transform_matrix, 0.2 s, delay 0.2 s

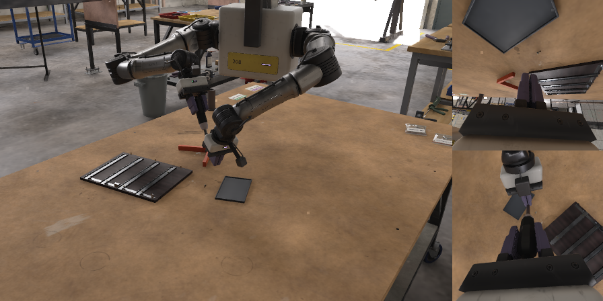R 482 -57 243, 42 49 -77, 76 -65 0, 27. L 556 31 109, -27 -33 -91, 77 -64 0, 2. Base. Camera 1660 472 705, -85 -31 -43, -35 94 2
right matrix: 0.494 0.764 0.415 0.482 0.588 -0.645 0.488 -0.057 0.641 0.003 -0.768 0.243; gripper: 0.027
left matrix: 0.581 0.767 -0.271 0.556 0.694 -0.641 -0.327 0.031 -0.425 0.002 -0.905 0.109; gripper: 0.002
base: 0.000 0.000 0.000

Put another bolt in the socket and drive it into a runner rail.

right matrix: 0.490 0.764 0.420 0.482 0.584 -0.645 0.493 -0.056 0.647 0.004 -0.762 0.243; gripper: 0.000
left matrix: 0.611 0.767 -0.196 0.557 0.728 -0.642 -0.242 0.032 -0.311 0.005 -0.950 0.112; gripper: 0.000
